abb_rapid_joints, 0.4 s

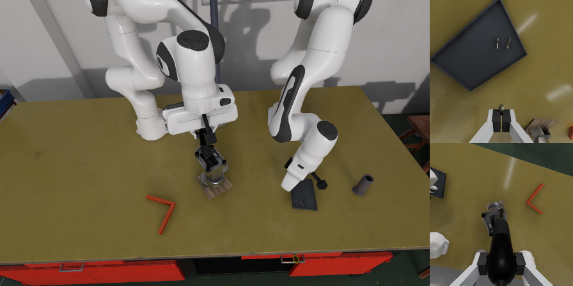R joints 2 -8 33 118 5 69 18, 479 -49 391, 0 0 -100, 25 -97 0, 33. L joints -14 9 24 154 22 18 -144, 466 283 92, 0 -18 -98, 74 -67 12, 2. Camera 969 -6 884, -67 -2 -74, 2 100 -4
T_ROB_R: MoveAbsJ [2.2,-8.2,32.7,117.6,4.9,69.1,18.2], vmax, fine, tool0;
T_ROB_R: g_MoveTo 32.7;
T_ROB_L: MoveAbsJ [-14.3,8.5,24.2,153.6,21.7,18.3,-143.7], vmax, fine, tool0;
T_ROB_L: g_MoveTo 1.7;

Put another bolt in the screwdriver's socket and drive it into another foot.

T_ROB_R: MoveAbsJ [2.2,-8.0,32.8,118.1,4.9,68.5,18.2], vmax, fine, tool0;
T_ROB_R: g_MoveTo 0.4;
T_ROB_L: MoveAbsJ [-13.8,5.2,25.7,153.7,34.8,22.4,-127.3], vmax, fine, tool0;
T_ROB_L: g_MoveTo 0.3;
